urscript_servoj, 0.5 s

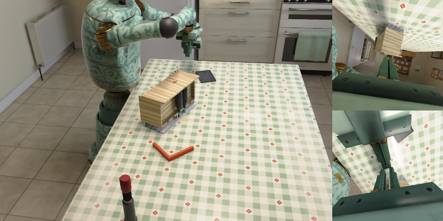R joints 114 10 -97 98 -109 101 -30, 438 20 977, -1 0 -100, 100 -9 -1, 12. L joints 62 48 -63 111 134 -54 -45, 440 37 952, -8 -93 -35, 100 -9 0, 2. Torso joints 263. Base. Camera 699 -1741 1723, -18 82 -54, 98 19 -4
servoj([1.9911, 0.1687, -1.6887, 1.7019, -1.8960, 1.7649, -0.5185]) # right
rq_move(227) # right
servoj([1.0809, 0.8331, -1.0930, 1.9451, 2.3355, -0.9447, -0.7880]) # left
rq_move(251) # left
set_torso([0.263])
set_base([0.000, 0.000, 0.0000])

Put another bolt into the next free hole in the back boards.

servoj([1.9853, 0.1684, -1.6915, 1.7049, -1.8999, 1.7593, -0.5131]) # right
rq_move(239) # right
servoj([1.0819, 0.8334, -1.0935, 1.9455, 2.3346, -0.9447, -0.7867]) # left
rq_move(254) # left
